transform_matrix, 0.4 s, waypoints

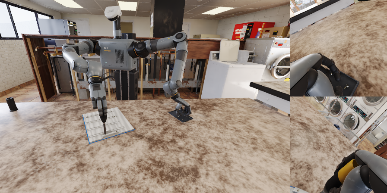R 639 184 923, 2 4 -100, 83 56 4, 27, tips 17 27 123, 26 70 124, 6 70 124, -14 42 56. L 325 581 780, 26 2 -97, 25 -97 5, 1, tips 17 -34 108, 25 -59 109, 6 -44 74, -13 -40 67. Base. Camera 1150 526 1245, -90 -23 -38, -26 97 2
right matrix: -0.564 0.826 0.022 0.639 0.826 0.563 0.040 0.184 0.021 0.041 -0.999 0.923; gripper: 0.027; thumb: 0.017 0.027 0.123; index: 0.026 0.070 0.124; middle: 0.006 0.070 0.124; ring: -0.014 0.042 0.056
left matrix: 0.934 0.247 0.257 0.325 0.251 -0.968 0.016 0.581 0.253 0.050 -0.966 0.780; gripper: 0.001; thumb: 0.017 -0.034 0.108; index: 0.025 -0.059 0.109; middle: 0.006 -0.044 0.074; ring: -0.013 -0.040 0.067
base: 0.000 0.000 0.000

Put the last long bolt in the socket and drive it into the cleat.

right matrix: -0.564 0.825 0.019 0.638 0.825 0.563 0.036 0.183 0.019 0.037 -0.999 0.918; gripper: 0.011; thumb: 0.021 0.060 0.110; index: 0.026 0.053 0.119; middle: 0.005 0.054 0.118; ring: -0.013 0.042 0.056
left matrix: 0.934 0.247 0.257 0.326 0.251 -0.968 0.016 0.581 0.253 0.049 -0.966 0.780; thumb: 0.018 -0.034 0.108; ring: -0.013 -0.040 0.066
